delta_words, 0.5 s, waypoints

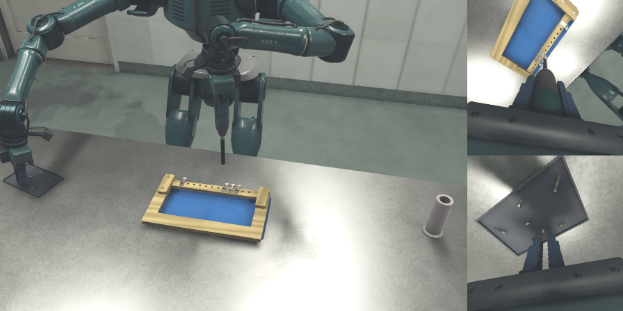R -604 805 946, -11 99 -10, 66 0 -75, 10. L -31 572 919, 1 100 1, -19 -1 98, 35. Base. Camera 832, 0 61 80, 100 0 0

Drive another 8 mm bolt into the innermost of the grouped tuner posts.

R down 6 tipnear 6 tipleft 7 open 1 L up 1 close 35 B500500500
